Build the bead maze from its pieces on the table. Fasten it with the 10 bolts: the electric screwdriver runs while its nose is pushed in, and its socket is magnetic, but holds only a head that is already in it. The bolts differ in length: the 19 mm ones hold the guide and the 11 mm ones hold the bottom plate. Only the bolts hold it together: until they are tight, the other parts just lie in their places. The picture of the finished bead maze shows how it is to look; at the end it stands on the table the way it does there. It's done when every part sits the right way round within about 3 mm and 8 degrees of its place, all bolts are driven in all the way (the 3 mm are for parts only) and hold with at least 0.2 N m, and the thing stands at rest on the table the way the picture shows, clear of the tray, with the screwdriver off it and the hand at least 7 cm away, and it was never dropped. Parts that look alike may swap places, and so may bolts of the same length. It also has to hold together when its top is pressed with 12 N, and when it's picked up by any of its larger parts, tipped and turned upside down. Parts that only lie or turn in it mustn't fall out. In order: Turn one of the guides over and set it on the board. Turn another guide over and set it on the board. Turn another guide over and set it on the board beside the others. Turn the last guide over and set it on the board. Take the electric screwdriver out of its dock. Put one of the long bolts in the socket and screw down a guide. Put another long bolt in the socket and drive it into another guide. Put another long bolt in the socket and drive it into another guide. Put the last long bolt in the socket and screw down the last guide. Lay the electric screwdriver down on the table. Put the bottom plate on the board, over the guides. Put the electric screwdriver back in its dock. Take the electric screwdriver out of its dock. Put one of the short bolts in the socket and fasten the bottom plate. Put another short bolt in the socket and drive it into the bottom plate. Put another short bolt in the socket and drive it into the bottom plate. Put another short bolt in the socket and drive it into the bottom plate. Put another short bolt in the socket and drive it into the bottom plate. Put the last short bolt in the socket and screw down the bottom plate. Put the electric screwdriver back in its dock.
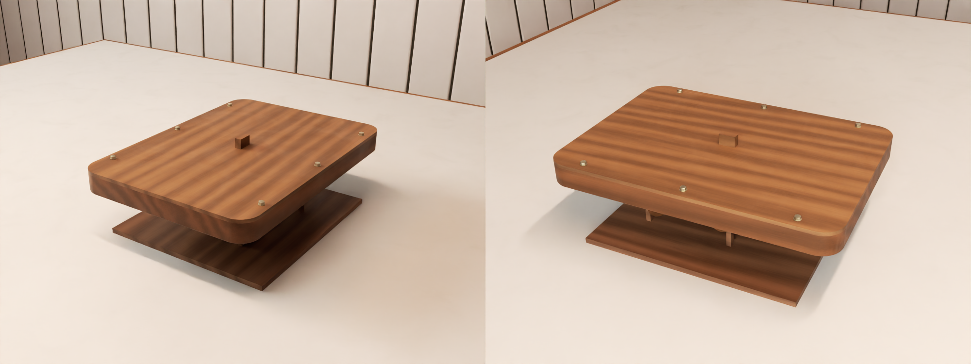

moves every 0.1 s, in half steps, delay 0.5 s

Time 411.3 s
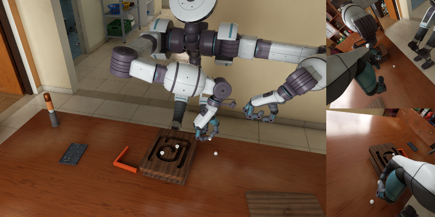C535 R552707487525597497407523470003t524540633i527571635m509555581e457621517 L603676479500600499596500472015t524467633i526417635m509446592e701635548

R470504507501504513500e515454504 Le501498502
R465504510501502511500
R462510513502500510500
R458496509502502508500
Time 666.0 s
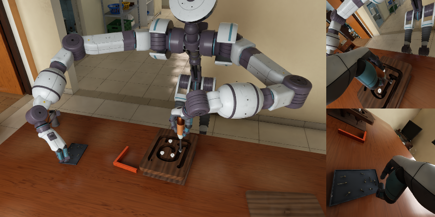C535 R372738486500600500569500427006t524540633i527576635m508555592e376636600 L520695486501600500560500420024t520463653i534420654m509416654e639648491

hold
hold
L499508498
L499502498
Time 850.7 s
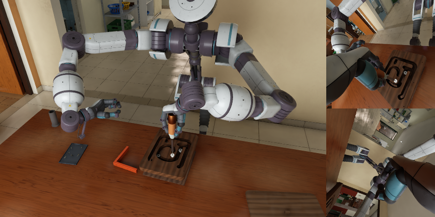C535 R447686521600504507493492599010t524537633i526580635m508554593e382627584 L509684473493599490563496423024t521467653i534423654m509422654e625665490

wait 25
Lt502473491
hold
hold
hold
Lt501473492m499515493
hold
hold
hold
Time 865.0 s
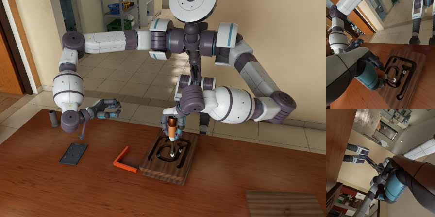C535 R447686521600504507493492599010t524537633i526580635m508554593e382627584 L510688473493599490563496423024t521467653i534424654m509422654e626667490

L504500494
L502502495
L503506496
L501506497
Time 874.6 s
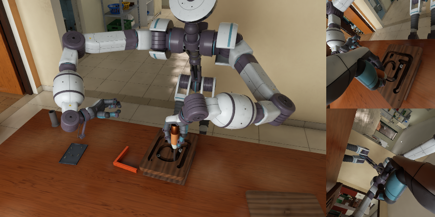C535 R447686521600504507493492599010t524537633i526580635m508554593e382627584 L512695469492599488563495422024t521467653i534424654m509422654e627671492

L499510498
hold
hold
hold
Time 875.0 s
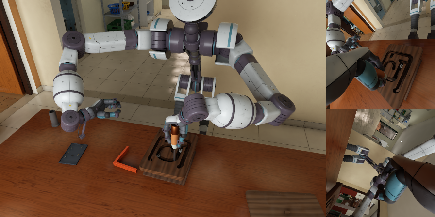C535 R447686521600504507493492599010t524537633i526580635m508554593e382627584 L512696469492599488563495422024t521467653i534424654m509422654e627672492

L500510500
L500510500500502500500
hold
hold
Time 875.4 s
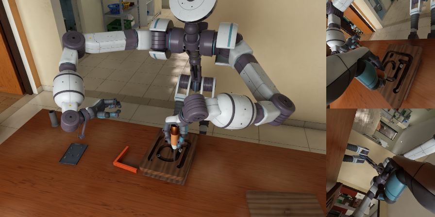C535 R447686521600504507493492599010t524537633i526580635m508554593e382627584 L512696468492599488563495422024t521467653i534424654m509422654e627672492

hold
L500510500
hold
hold
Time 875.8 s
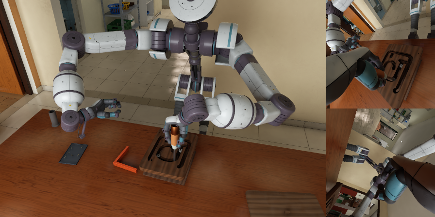C535 R447686521600504507493492599010t524537633i526580635m508554593e382627584 L512696468492599487562495422024t521467653i534424654m509422654e627672492

hold
L499510498
hold
L500510500
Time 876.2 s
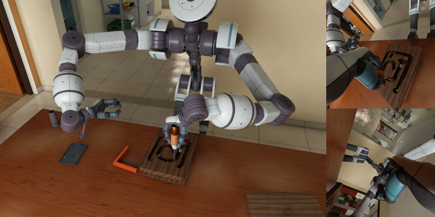C535 R447686521600504507493492599010t524537633i526580635m508554593e382627584 L512696468492599487562495422024t521467653i534424654m509422654e627672492

L500510500
hold
hold
L500510500
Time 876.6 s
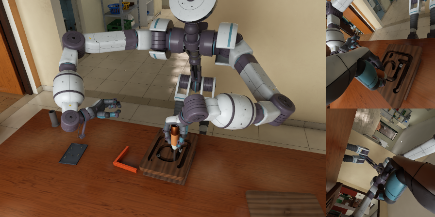C535 R447686521600504507493492599010t524537633i526580635m508554593e382627584 L512696468492599487562495422024t521467653i534424654m509422654e627672492

L500510500502502499500
hold
L499510498
hold
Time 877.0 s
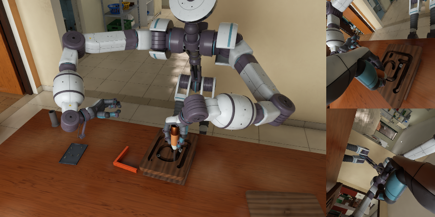C535 R447686521600504507493492599010t524537633i526580635m508554593e382627584 L512696468492599487562495422024t521467653i534424654m509422654e627672492

hold
L500510500
hold
hold
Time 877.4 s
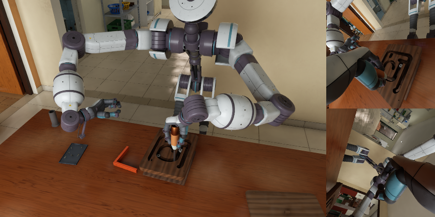C535 R447686521600504507493492599010t524537633i526580635m508554593e382627584 L512697469492599488561495421024t521467653i534424654m509422654e627672492

hold
L500510500t494474492i498512496m499513495
Lt491474492m499512495
L500510500t496474492m499514494
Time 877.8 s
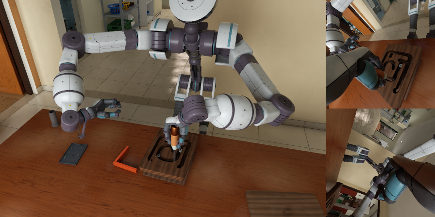C535 R447686521600504507493492599010t524537633i526580635m508554593e382627584 L512697468492599488561495421024t521467653i534424654m509422654e627672492

Li498510497
Lt500474492
hold
hold
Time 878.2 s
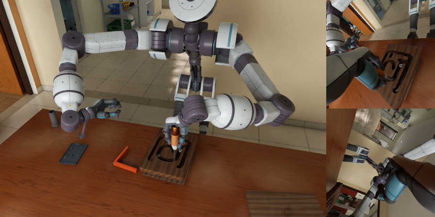C535 R447686521600504507493492599010t524537633i526580635m508554593e382627584 L512697468492599487562495421023t524467653i534423654m509423654e627672492

L499512498
hold
L500510500
hold
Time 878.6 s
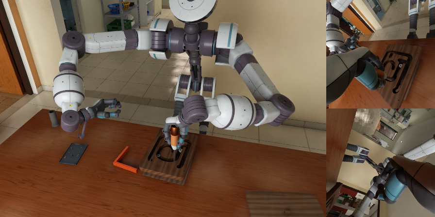C535 R447686521600504507493492599010t524537633i526580635m508554593e382627584 L512697469492599488561495421023t521467653i534424654m508422654e627672492

hold
L499510498
hold
Le493522503
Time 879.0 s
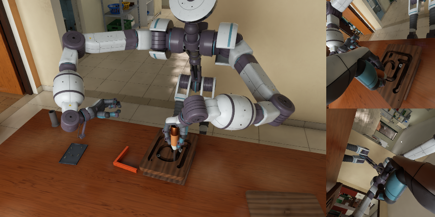C535 R447686521600504507493492599010t524537633i526580635m508554593e382627584 L512697468492599488561495421023t521467653i534424654m508422654e627672492

hold
hold
L499510498500502500500t500473492
hold
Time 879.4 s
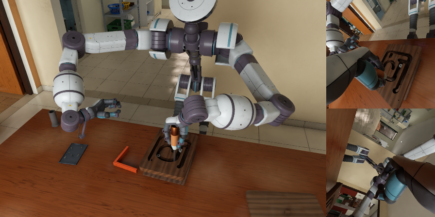C535 R447686521600504507493492599010t524537633i526580635m508554593e382627584 L512697469492599488561495421023t521467653i534424654m508422654e627672492

hold
hold
hold
hold
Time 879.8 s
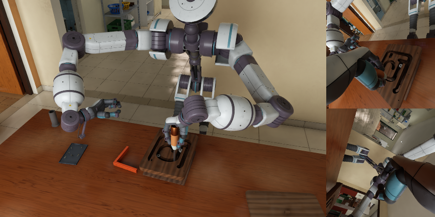C535 R447686521600504507493492599010t524537633i526580635m508554593e382628584 L512697469492599488561495421023t521467653i534424654m508422653e626674493

hold
hold
hold
hold
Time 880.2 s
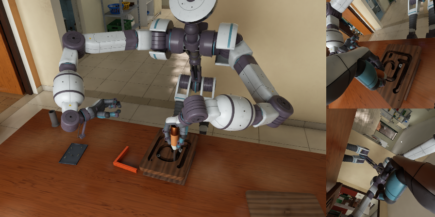C535 R447686521600504507493492599010t524537633i526580635m508554593e382627584 L512697469492599488561495421023t521467653i534424654m508422653e626674493

hold
hold
hold
hold
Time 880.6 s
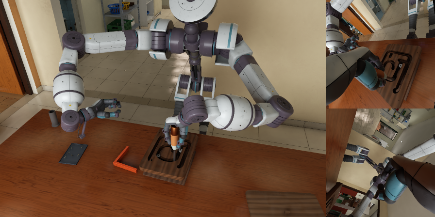C535 R447686521600504507493492599010t524537633i526580635m508554593e382628584 L512697469492599488561495421023t521467653i534424654m508422653e626674492

hold
hold
hold
hold
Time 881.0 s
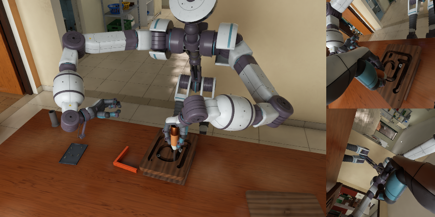C535 R447686521600504507493492599010t524537633i526580635m508554593e382628584 L512697469492599488561495421023t521467653i534424654m508422653e626674492

hold
hold
hold
hold
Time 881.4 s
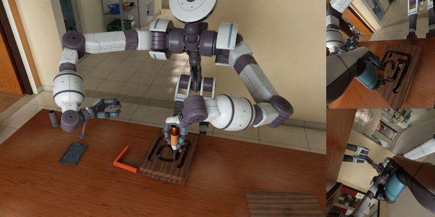C535 R447686521600504507493492599010t524537633i526580635m508554593e382628584 L512697469492599488561495421023t521467653i534424654m508422653e626674492

hold
hold
hold
hold
